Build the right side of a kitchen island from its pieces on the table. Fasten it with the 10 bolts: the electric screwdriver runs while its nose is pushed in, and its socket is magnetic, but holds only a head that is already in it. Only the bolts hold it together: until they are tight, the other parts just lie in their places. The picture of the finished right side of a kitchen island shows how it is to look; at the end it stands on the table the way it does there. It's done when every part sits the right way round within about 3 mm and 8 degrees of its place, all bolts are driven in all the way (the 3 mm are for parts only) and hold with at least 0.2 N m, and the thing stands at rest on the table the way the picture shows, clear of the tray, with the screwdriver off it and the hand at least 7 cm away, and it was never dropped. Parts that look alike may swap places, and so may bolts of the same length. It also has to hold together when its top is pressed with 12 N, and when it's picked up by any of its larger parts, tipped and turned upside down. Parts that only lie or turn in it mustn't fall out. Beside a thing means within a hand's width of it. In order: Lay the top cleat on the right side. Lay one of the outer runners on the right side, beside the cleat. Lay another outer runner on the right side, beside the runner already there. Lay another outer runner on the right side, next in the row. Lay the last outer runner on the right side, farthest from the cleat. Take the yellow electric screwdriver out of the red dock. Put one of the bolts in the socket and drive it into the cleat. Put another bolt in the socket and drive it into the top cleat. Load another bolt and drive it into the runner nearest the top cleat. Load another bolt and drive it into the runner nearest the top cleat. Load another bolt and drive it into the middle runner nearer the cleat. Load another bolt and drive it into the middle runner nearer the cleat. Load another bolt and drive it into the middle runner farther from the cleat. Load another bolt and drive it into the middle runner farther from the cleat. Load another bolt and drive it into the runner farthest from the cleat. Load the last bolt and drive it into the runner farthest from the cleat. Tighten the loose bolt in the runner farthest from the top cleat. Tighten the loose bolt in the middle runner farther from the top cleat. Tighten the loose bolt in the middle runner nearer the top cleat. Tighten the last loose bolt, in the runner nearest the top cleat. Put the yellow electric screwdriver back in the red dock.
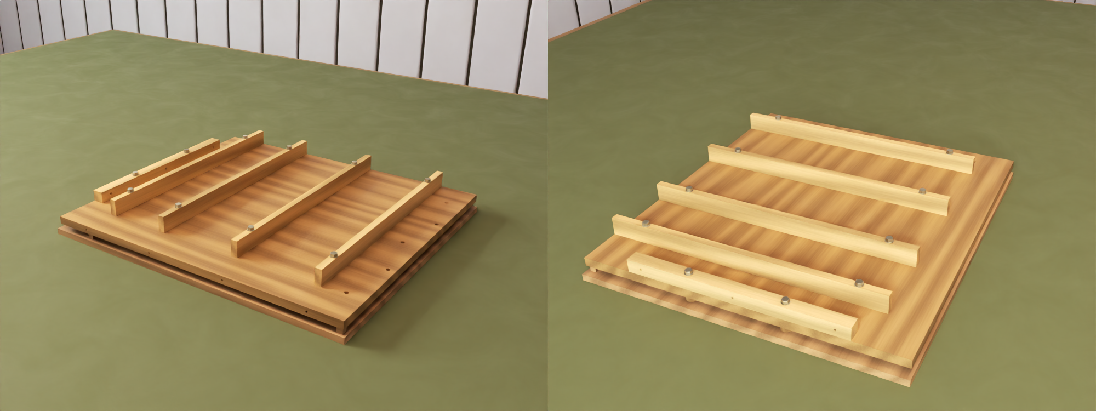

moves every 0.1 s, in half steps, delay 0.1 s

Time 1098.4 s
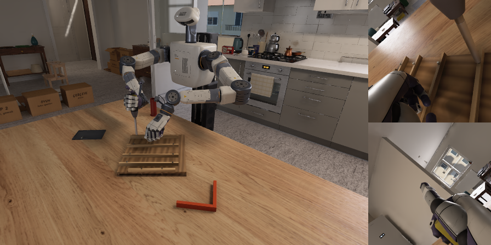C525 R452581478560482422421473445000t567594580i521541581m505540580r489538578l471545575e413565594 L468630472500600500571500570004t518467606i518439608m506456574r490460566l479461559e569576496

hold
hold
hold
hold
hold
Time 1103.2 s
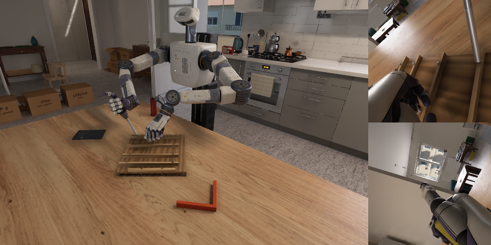C525 R429582478546458422417511445000t567594580i521541581m505540580r489539578l471545575e409572600 L468630472500600500571500570004t518467606i518439608m506456574r490460566l479461559e569576496

R496496500500500496500
R500490500
R500488500
R500488500
hold
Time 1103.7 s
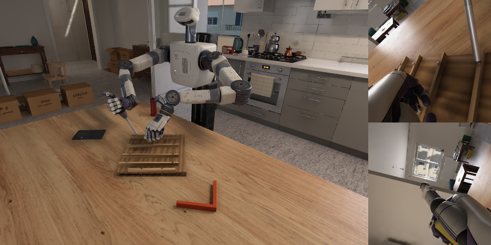C525 R429581478546457422417512445000t567594580i521541581m505540580r489538578l471545575e408572600 L468630472500600500571500570004t518467606i518439608m506456574r490460566l479461559e569576496

hold
hold
hold
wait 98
R500496500 L498498499
R500484500 L491494487500506500500
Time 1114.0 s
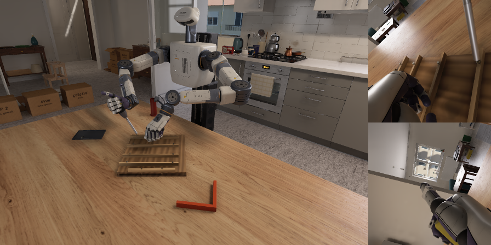C525 R429580478546456422417512445000t567594580i521541581m505540580r489538578l471545575e408572600 L468630472500600500571500570004t518467606i518439608m506456574r490460566l479461559e569576496

R497470501 L479490470500514500500
R482458505502504501500 L464484448500524500500
R464456512502508501500 L454478432502530501500
R441462519500510500500e474472523 L447472425499534502500
R429478525500510500500 L443472423499534502500
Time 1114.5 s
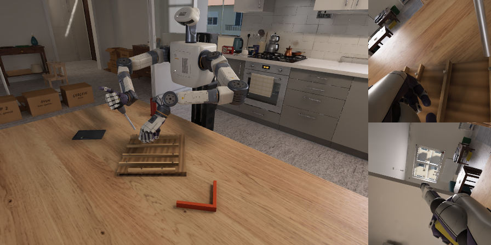C525 R424573479543457421416512448000t567594580i521541581m505540580r489538578l471545575e404567603 L461627462500600501582499558004t518467606i518439608m506456574r490460566l479461559e560575494

R427488525500512500500 L446474426499534502500
R436494523500510500500 L450478431500532500500
R450492517500508500500 L461482447498526499500
R465494510500506500500 L471486462497518501500
R480494504 L485494480497510501500
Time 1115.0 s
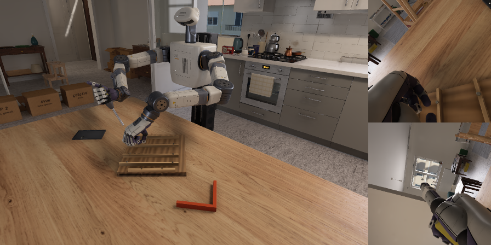C525 R409571484537456418412512454000t567594580i521541581m505540580r489538578l471545575e400565609 L449622446500600501594500535004t518467606i518439608m506456574r490460566l479461559e542574493

hold
hold
R502498501 L500498500500500500500
hold
hold
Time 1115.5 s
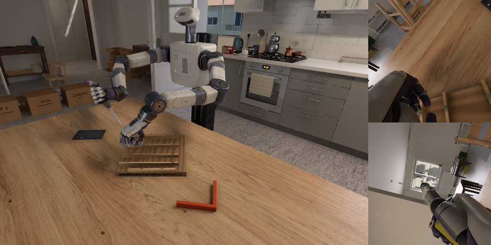C525 R407570484536456418411512455000t567594580i521541581m505540580r489538578l471545575e400565609 L448621444500600500595500532004t518467606i518439608m506456574r490460566l479461559e540574493

L502500501
B500499496
B500497483
B500493466
B500490449
B501487437
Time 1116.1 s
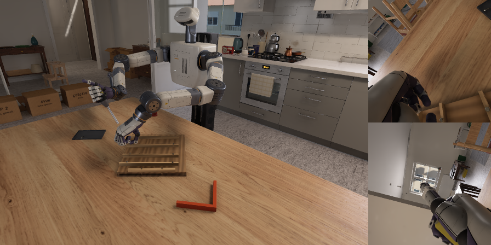C525 R398570492531456415409512461000t567594580i521541581m505540580r489538578l471545575e397565621 L436621450499600500596500527004t518467606i518439608m506456574r490460566l479461559e528574494

R497498503502500501500 B501486430
R500498500 B502486431
B503487438
B502490449
B501493464
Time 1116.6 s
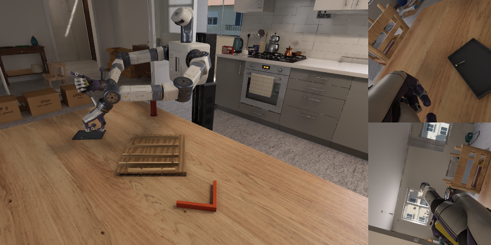C525 R364571531510457410402512483000t567594580i521541581m505540580r489538578l471545575e393565654 L391621480500600500600500503004t518467606i518439608m506456574r490460566l479461559e491574501

B501497482
hold
hold
hold
hold
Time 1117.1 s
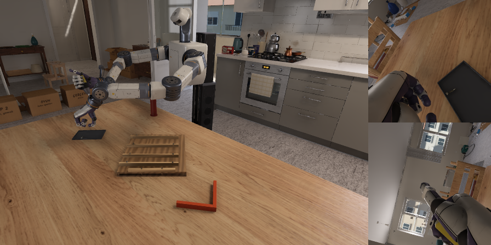C525 R358570538506457410401512488000t567594580i521540581m505540580r489538578l471545575e394565658 L383621487500600500600500499004t518467606i518439608m506456574r490460566l479461559e487574502

hold
hold
hold
hold
hold
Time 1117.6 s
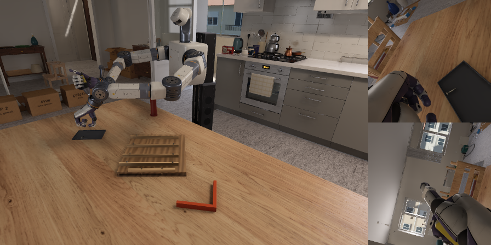C525 R358570539506457410401512488000t567594580i521540581m505540580r489538578l471545575e394565659 L383621487500600500600500499004t518467606i518439608m506456574r490460566l479461559e487574502

hold
hold
hold
R498496504
R497494507500502500500
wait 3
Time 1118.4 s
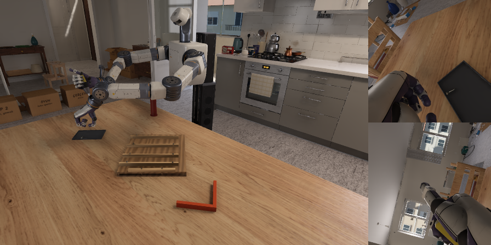C525 R358570540505456410401512489000t567594580i521540581m505540580r489538578l471545575e393565659 L383621487500600500600500499004t518467606i518439608m506456574r490460566l479461559e487574502

hold
hold
hold
hold
hold
hold
R500498500
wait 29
L499502502
L488512508500502500500
L475528515500504500500
L459546523500506500500
L452558526500508500500
L451564526500508500500
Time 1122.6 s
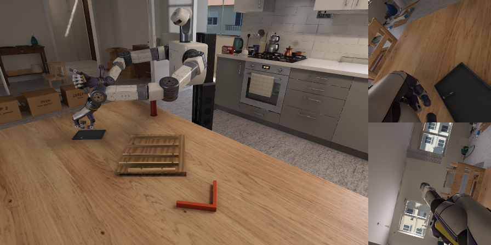C525 R358570540505456410401512489000t567594580i521540581m505540580r489538578l471545575e393565659 L378627490500600500600500496004t518467606i518439608m506456574r490460566l479461559e479577507

L459562523
L474552514499504502500
L486540507
L496522500
hold
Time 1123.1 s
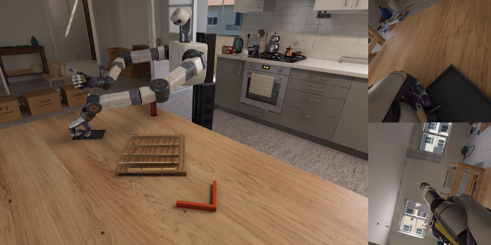C525 R358570540505456410401512489000t567594580i521540581m505540580r489538578l471545575e393565659 L370640494500600500600500492004t518467606i518439608m506456574r490460566l479461559e471582515

hold
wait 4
L502500501
L502502501
L502504501
L500504500
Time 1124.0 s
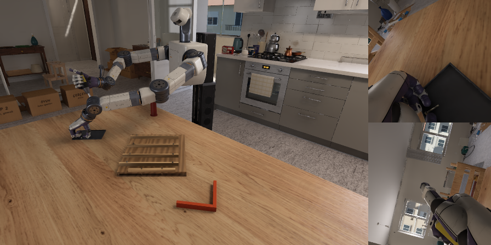C525 R358570540505456410401512489000t567594580i521540581m505540580r489538578l471545575e393565659 L370641494499600500600501492004t518467606i518439608m506456574r490460566l479461559e471582515

L500504500i500501500
Li500502499
L502504501t500497498i500504498m500500498r500499499l500500499
Lt500495497i501506497m500500497r500500497l500500497
Lt501495497m500500497l501500497
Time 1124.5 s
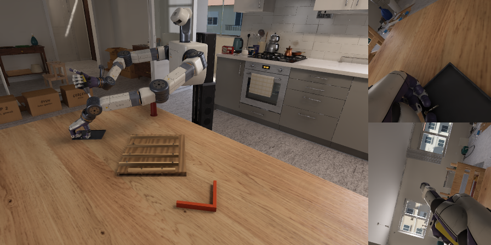C525 R358570540505456410401512489000t567594580i521540581m505540580r489538578l471545575e393565659 L370641494499600500600501492001t518465605i519442606m506456573r490460565l479461559e471582515

L500502500t500496499m500500497r500500497
Li500502500m500500497r500500497l501499498
Li500501501m500500497r500500497l500500498
L500502500t500498500i500502501m500500497r500500497l500500498
Li500501500m500500497r500500497l500500498
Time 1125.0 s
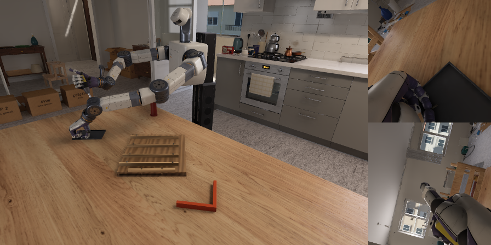C525 R358570540505456410401512489000t567594580i521540581m505540580r489538578l471545575e393565659 L370642494499600500600501492000t518460604i519446605m506456568r491460560l479460555e471582515

Li500502500m500500497l500499498
Lt500499501i500501501m500500497r499499498l500499498
Lt500500501i500500501m500499499r499498500l500499499
Lt500498500i500502500
Lt500497499i500503499r500498500
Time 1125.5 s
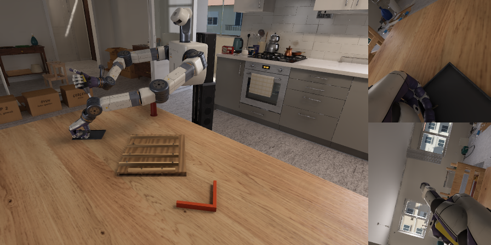C525 R358570540505456410401512489000t567594580i521540581m505540580r489538578l471545575e393565659 L370641494499600500600501492000t518460605i519447606m507456564r490459558l479459552e471582515

Lt500499500i500501500r500499500
Lt500498499i500502499m500500501l500500501
Lt500497499i500503499
hold
Lt501496499m500500499r500500499l500500499
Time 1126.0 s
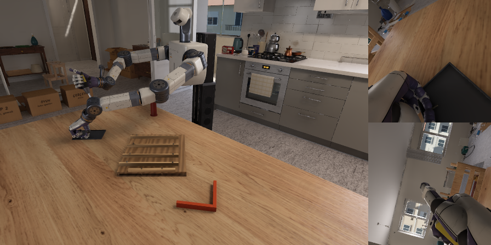C525 R358570540505456410401512489000t567594580i521540581m505540580r489538578l471545575e393565659 L370641494499600500600501492000t518460605i519447606m507455565r490458558l478459553e471582515

Li501504498e493546530
Lm500500498r500499498l500499498
Lt500495498i501505497
L503506497499498497500
Lt500496498
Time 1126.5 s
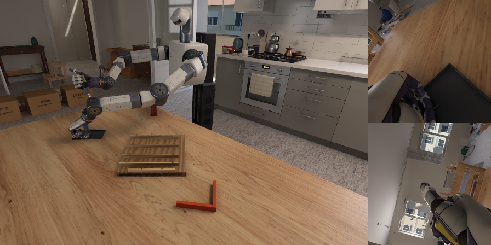C525 R358570540505456410401512489000t567594580i521540581m505540580r489538578l471545575e393565659 L370641494499600501600501492000t518459605i519447607m507455563r490457556l478458551e470588519

hold
Lm500499499
hold
L503506497
hold
hold
